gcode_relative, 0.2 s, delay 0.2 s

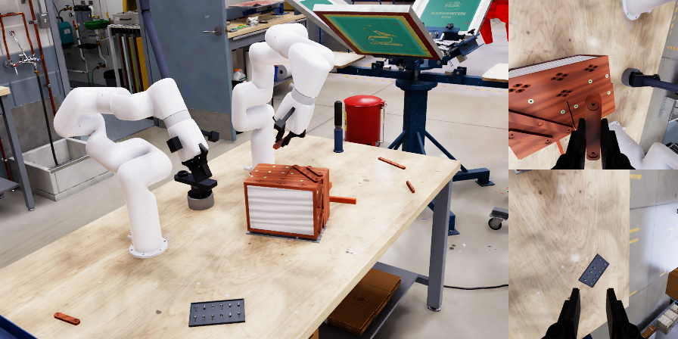R 312 -302 316, 49 -7 -87, 86 -13 49, 30. L 396 -1 337, -46 -6 -89, -88 -10 46, 16. Camera 1299 -1315 907, -57 73 -39, 80 59 -7

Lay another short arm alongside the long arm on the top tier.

T1 G91 G1 X-13.3 Y-40.4 Z-18.3 A0.7 B3.0 C-7.3 S29.7
T2 G91 G1 X-8.9 Y1.0 Z-13.6 A-0.6 B-4.8 C-5.9 S0.5
